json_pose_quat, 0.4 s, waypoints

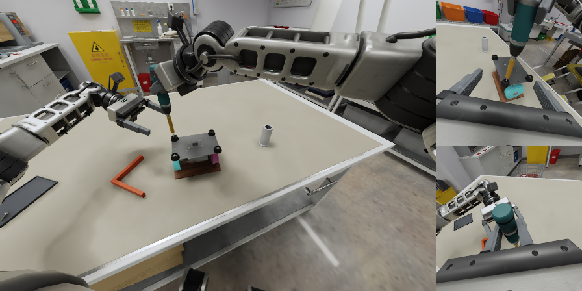R 476 260 279, 30 81 -50, 94 -34 0, 30. L 474 305 169, 0 -94 -34, -100 0 0, 110. Base. Head 13 42. Camera 122 19 424, 73 17 -67, 22 -98 0
{"right": {"position": [0.476, 0.260, 0.279], "rotation": [0.286, -0.710, -0.496, -0.409], "gripper": 0.030}, "left": {"position": [0.474, 0.305, 0.169], "rotation": [0.407, 0.579, -0.577, 0.407], "gripper": 0.110}, "base": [0.000, 0.000, 0.000], "head": [0.224, 0.729]}

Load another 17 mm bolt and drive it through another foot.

{"right": {"position": [0.478, 0.258, 0.275], "rotation": [0.287, -0.708, -0.497, -0.411], "gripper": 0.021}, "left": {"position": [0.475, 0.304, 0.168]}, "head": [0.222, 0.729]}
